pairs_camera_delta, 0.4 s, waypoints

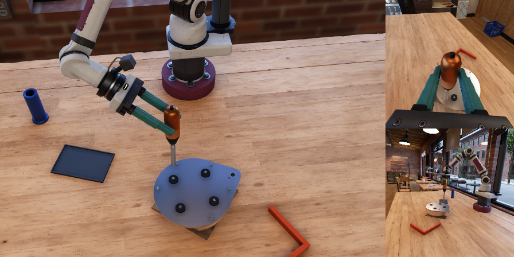R -46 -12 940, 82 52 21, -30 73 -61, 35. Camera 954, 0 -64 -77

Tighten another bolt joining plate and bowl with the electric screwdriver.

position x=-24 y=+31 z=-31 rotation rx=-0.3 ry=+0.3 rz=+0.0 grip=-10
